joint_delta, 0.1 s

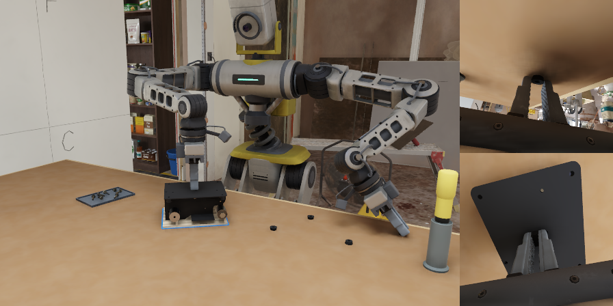R joints 89 9 -99 81 -90 81 -56, 453 17 92, 0 0 -100, 79 62 0, 9. L joints 51 82 -84 112 44 -92 -40, 295 522 17, -11 64 -76, -99 -17 0, 17. Torso joints 359. Base. Camera 1280 602 418, -84 -48 -23, -50 87 0

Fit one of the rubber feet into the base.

R499500499500499499500513 L500500500500500500500495 B500500500
